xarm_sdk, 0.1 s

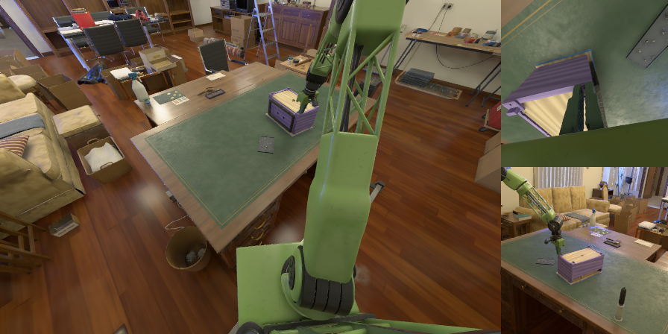R 887 -194 168, 14 7 -99, -45 89 0, 6. Base. Head -5 50. Camera 17 188 737, 64 -6 -77, -9 -100 0
arm.set_servo_cartesian([886.9, -193.7, 167.7, 179.9, 8.9, -153.5])
arm.set_gripper_position(47)
base.move(0.0, 0.0, 0.0)
head.move(-5.0, 50.1)

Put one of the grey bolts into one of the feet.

arm.set_servo_cartesian([887.2, -193.3, 165.5, 180.0, 8.9, -153.5])
arm.set_gripper_position(0)
